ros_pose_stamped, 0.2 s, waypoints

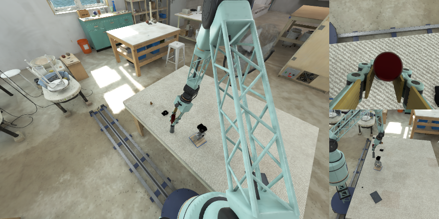R 627 272 176, -24 29 -93, 75 66 1, 34. Base. Head 12 50. Camera 56 226 1014, 63 13 -77, 21 -98 0
pose: {position: {x: 0.6271, y: 0.2718, z: 0.1757}, orientation: {x: -0.403, y: -0.895, z: -0.085, w: 0.172}}
gripper: {position: 0.0344}
base: {forward: 0.0000, left: 0.0000, turn_left: 0.000}
head: {pan: 0.210, tilt: 0.874}

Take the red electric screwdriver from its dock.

pose: {position: {x: 0.6261, y: 0.2716, z: 0.2111}, orientation: {x: -0.402, y: -0.895, z: -0.078, w: 0.176}}
gripper: {position: 0.0199}
base: {forward: 0.0003, left: 0.0006, turn_left: 0.000}
head: {pan: 0.201, tilt: 0.878}
